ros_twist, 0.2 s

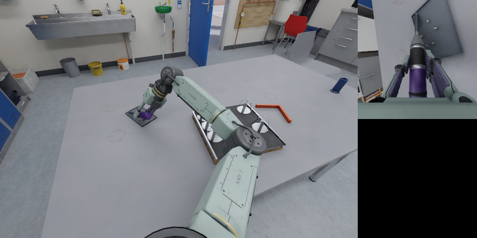R 800 148 61, -2 62 -79, 31 -75 -59, 32. Base. Camera 239 -4 538, 74 -3 -67, -4 -100 0

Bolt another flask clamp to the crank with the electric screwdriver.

twist: {linear: {x: 0.004, y: 0.007, z: 0.004}, angular: {x: 0.00, y: 0.00, z: 0.00}}
gripper: {position: 0.020}
cmd_vel: {linear: {x: 0.000, y: 0.000}, angular: {z: 0.00}}
